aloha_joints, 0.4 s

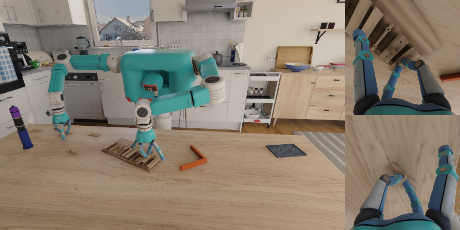R joints 45 91 -72 109 83 -62 -100, 348 -487 18, -4 -4 -100, -67 74 0, 4, tips 0 -9 123, 87 0 115, 0 8 124, -87 0 116. L joints 77 33 -80 88 -98 79 -125, 465 94 52, -1 -1 -100, -96 28 1, 4, tips 0 9 124, 88 0 115, 0 -8 124, -86 0 116. Torso joints 409. Base. Camera 1090 404 535, -88 -27 -40, -28 96 -2
[1.349, 0.575, -1.403, 1.544, -1.714, 1.375, -2.184, 0.03, 0.000, 0.009, 0.124, 0.088, 0.000, 0.115, 0.000, -0.008, 0.124, -0.086, 0.000, 0.116, 0.789, 1.583, -1.261, 1.907, 1.447, -1.079, -1.751, 0.03, 0.000, -0.009, 0.123, 0.087, 0.000, 0.115, 0.000, 0.008, 0.124, -0.087, 0.000, 0.116, 0.409, 0.000, 0.000, 0.000]

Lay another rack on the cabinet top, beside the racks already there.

[1.337, 0.569, -1.410, 1.535, -1.725, 1.364, -2.178, 0.00, 0.000, 0.004, 0.121, 0.090, 0.000, 0.113, 0.000, -0.001, 0.120, -0.087, 0.000, 0.116, 0.789, 1.583, -1.261, 1.906, 1.447, -1.079, -1.751, 0.00, 0.000, -0.004, 0.121, 0.087, 0.000, 0.116, 0.000, 0.001, 0.120, -0.087, 0.000, 0.116, 0.409, 0.000, 0.000, 0.000]
